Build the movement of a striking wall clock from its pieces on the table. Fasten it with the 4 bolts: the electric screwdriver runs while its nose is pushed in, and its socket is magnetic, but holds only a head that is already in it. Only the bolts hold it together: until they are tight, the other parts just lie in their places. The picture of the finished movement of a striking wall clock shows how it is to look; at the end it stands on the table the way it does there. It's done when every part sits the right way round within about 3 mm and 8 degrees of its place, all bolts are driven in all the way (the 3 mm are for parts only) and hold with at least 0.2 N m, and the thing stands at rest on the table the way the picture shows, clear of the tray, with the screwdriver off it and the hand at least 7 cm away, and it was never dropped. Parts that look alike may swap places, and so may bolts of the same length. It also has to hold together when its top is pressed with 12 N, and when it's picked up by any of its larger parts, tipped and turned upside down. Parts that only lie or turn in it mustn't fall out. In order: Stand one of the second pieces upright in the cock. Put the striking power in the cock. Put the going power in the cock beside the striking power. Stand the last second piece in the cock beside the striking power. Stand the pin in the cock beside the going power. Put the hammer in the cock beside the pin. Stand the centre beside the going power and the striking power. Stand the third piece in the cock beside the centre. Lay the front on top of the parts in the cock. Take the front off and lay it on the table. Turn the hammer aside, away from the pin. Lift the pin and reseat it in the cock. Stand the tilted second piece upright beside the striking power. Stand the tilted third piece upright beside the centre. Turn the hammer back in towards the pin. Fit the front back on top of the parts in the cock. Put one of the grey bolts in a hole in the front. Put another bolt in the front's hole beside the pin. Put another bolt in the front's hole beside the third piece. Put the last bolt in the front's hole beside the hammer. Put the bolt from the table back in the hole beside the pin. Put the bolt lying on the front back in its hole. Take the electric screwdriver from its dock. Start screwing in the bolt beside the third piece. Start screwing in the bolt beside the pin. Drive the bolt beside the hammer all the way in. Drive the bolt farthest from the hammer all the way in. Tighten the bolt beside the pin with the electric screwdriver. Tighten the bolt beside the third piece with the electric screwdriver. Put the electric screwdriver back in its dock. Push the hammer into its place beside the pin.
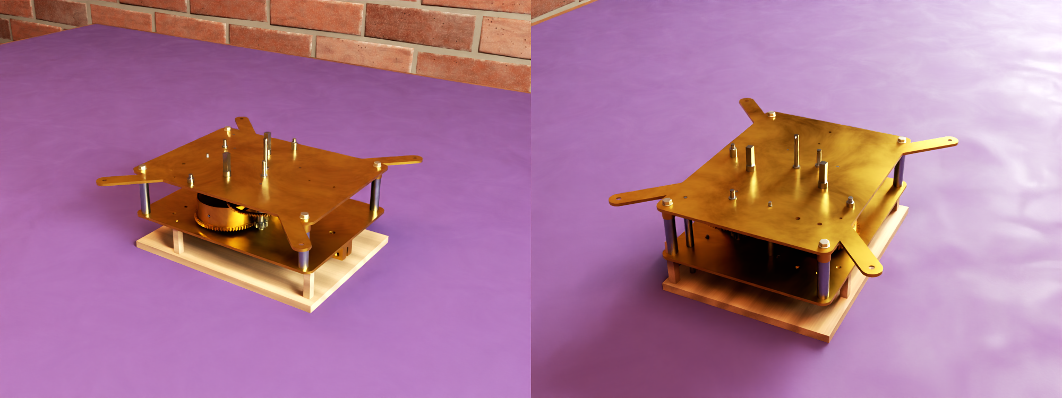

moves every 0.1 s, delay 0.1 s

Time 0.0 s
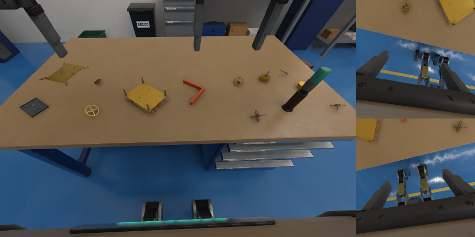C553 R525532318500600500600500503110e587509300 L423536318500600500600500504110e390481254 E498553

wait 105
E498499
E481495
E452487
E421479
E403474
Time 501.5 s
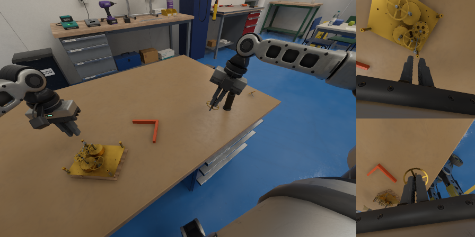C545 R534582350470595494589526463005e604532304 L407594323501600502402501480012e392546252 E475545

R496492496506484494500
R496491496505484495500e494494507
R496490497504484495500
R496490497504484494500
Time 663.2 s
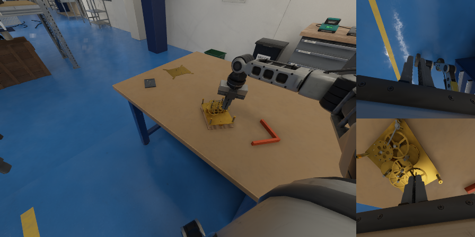C545 R557604372495600504596506471003e598542309 L393580282500600499591501541012e377546216 E475545

R500494500
hold
hold
hold
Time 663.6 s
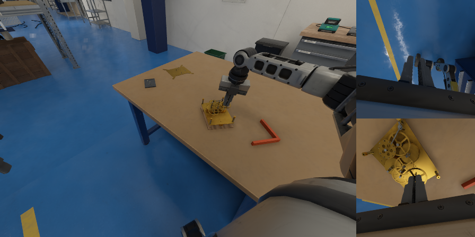C545 R557599372495600504596506471003e598541309 L393580282500600499591501541012e377546216 E475545

hold
R500500500500500500504
hold
R500500500500500500495
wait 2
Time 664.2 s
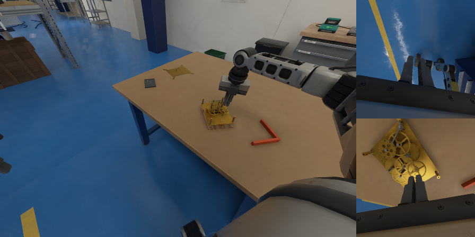C545 R557599372495600504596506471002e598541309 L393580282500600499591501541012e377546216 E475545

hold
hold
hold
hold
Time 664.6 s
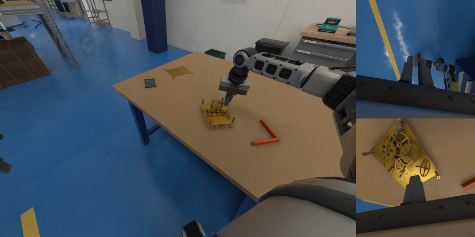C545 R557599372495600504596506471000e598541309 L393580282500600499591501541012e377546216 E475545

hold
hold
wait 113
R494494500499501499524
R483484501498502497500
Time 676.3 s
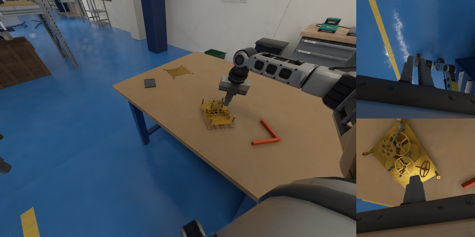C545 R557599372495600504596506471000e598541309 L393580282500600499591501541012e377546216 E475545

R475487504498503496518
R473504505497503496500
R480513504498503497500
R490508502
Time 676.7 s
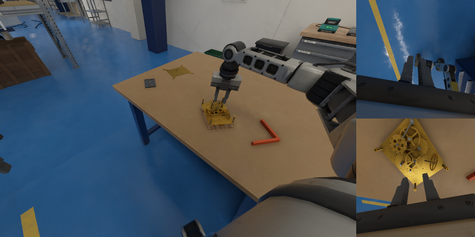C545 R547596373500600500594500467030e590542315 L393580282500600499591501541012e377546216 E475545

hold
hold
hold
hold
hold
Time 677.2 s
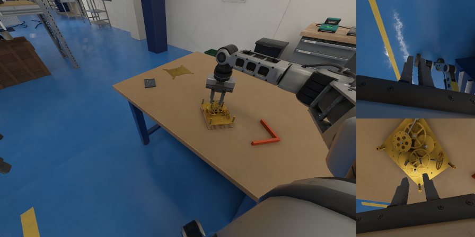C545 R545598374501600500594499466030e588543316 L393580282500600499591501541012e377546216 E475545

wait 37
R500502501500500500482
R499506501
R499511501500499499484
R499514501
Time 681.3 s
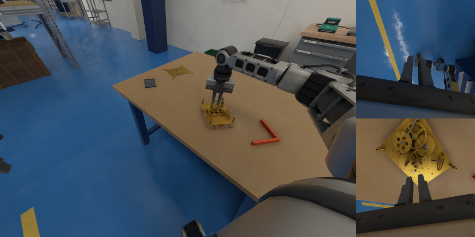C545 R545600374502600500594499466009e587543316 L393580282500600499591501541012e377546216 E475545

R499516501
R500518501
R501516501
R501509500
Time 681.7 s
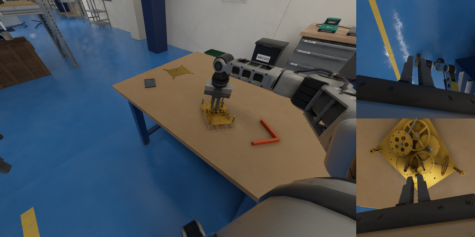C545 R545607374502600500594498467009e586546317 L393580282500600499591501541012e377546216 E475545

hold
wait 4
R500501500
R500502499
R500503499
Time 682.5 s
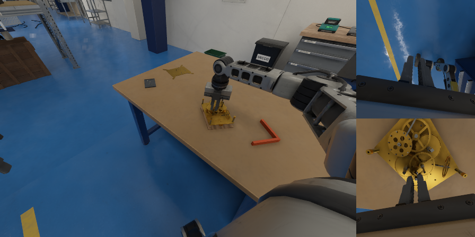C545 R545609374502600500594498467009e586547316 L393580282500600499591501541012e377546216 E475545

R500504500500501500500
R500503500
hold
hold
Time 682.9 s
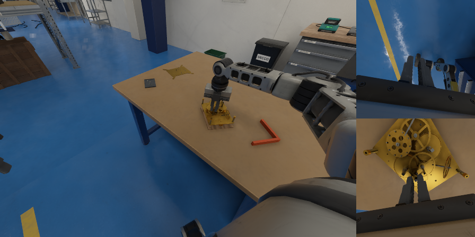C545 R545610374502600500594498466009e586547316 L393580282500600499591501541012e377546216 E475545

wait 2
R500500500500500500497
hold
R500500500500500500497
hold
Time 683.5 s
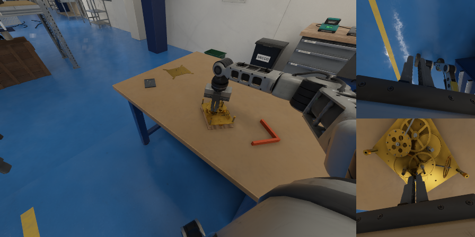C545 R545610374502600500594498466005e586547316 L393580282500600499591501541012e377546216 E475545

hold
R500500500500500500506
hold
hold
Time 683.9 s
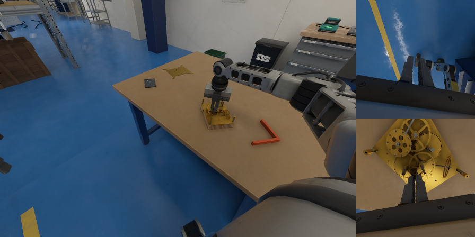C545 R545610374502600500594498466005e586547316 L393580282500600499591501541012e377546216 E475545

hold
hold
hold
hold
hold
hold
hold
R500500500500500500490
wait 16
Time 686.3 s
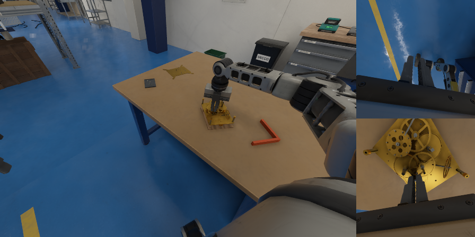C545 R545610374502600500594498466004e586547316 L393580282500600499591501541012e377546216 E475545

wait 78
R499500500500500499500
R499501499501500498500
hold
R500501499501500499500
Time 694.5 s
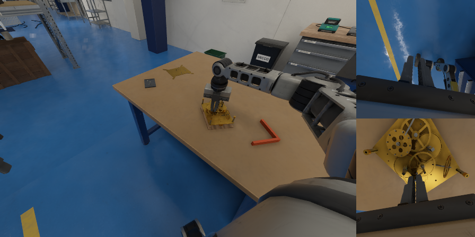C545 R544610374504600501594497466004e585547316 L393580282500600499591501541012e377546216 E475545

hold
R500501500500501500500
R500501500500503500500
R500501500500504500500
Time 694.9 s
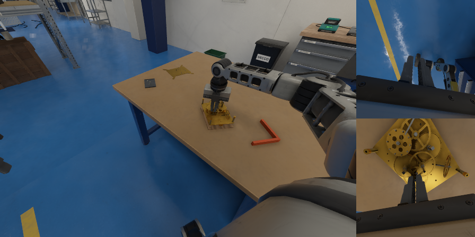C545 R544610374505600502594496465004e586547316 L393580282500600499591501541012e377546216 E475545

R500501500500504500500
R500502500500504500500
hold
hold
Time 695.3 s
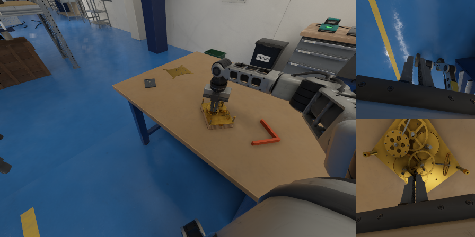C545 R544610374505600502591496460004e586548316 L393580282500600499591501541012e377546216 E475545

hold
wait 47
R500502500499499501500
R501502500
R501502500499499502500
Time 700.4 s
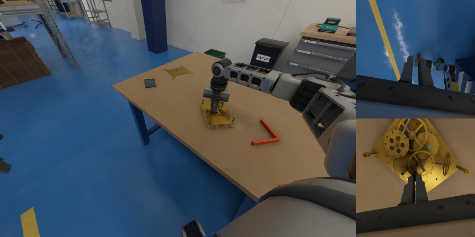C545 R544610374504600501591497460004e586548316 L393580282500600499591501541012e377546216 E475545

hold
R501501501499500502500
R500501501499500502500
hold
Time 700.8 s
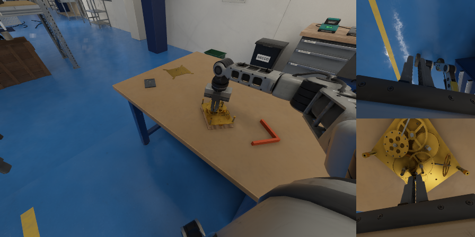C545 R545610374501600500592499460004e586548316 L393580282500600499591501541012e377546216 E475545

R500501500500500501500
hold
hold
hold
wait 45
